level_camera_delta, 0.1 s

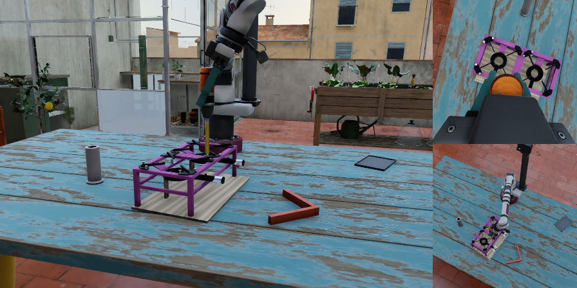R -32 108 875, -43 90 7, 14 -1 99, 35. Camera 364, 0 24 97, 100 -1 0

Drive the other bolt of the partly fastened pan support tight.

R499500499500503500466
